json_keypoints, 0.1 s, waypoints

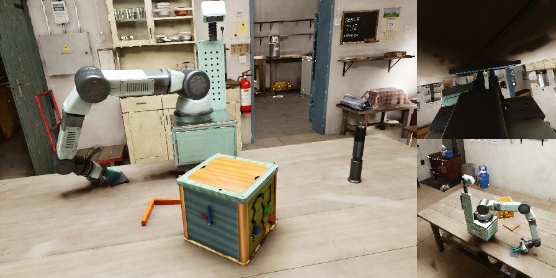R -19 -379 21, -45 70 -55, -84 -54 0, 13. Camera 1130 -139 536, -94 14 -33, 16 98 -6
{"arm": {"points": [34.8, -463.6, 87.6, -5.0, -370.4, 21.3, -32.9, -388.1, 21.3]}}

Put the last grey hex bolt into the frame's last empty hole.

{"arm": {"points": [34.7, -463.7, 87.7, -10.5, -373.9, 21.3, -27.5, -384.7, 21.3]}}
